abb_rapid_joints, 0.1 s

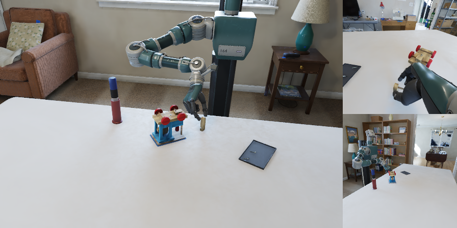R joints 61 57 -81 133 21 -79 126, 495 -102 69, 31 44 -84, 82 -58 0, 16, tips 15 25 124, 16 69 125, 6 43 73, -10 40 65, -21 39 59. Torso joints 593. Base. Camera 1489 -93 662, -85 -12 -51, -15 99 1
MoveAbsJ [60.5,56.6,-80.5,132.8,21.0,-78.6,126.2], vmax, fine, tool0;
g_MoveTo 16.2;
Set_thumb [15.1,25.2,124.1];
Set_index [15.7,69.3,125.2];
Set_middle [6.0,43.4,73.1];
Set_ring [-9.9,40.4,65.2];
Set_little [-21.1,39.0,58.8];
Set_torso [593.1];
Set_base [0.0,0.0,0.0];

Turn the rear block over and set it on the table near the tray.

MoveAbsJ [67.3,47.8,-81.1,127.7,32.7,-92.9,116.7], vmax, fine, tool0;
g_MoveTo 14.9;
Set_thumb [15.0,25.6,124.2];
Set_index [15.6,68.9,125.2];
Set_middle [6.0,43.4,72.5];
Set_ring [-9.9,40.4,64.9];
Set_little [-21.0,39.4,57.9];
Set_base [0.0,-0.2,0.0];
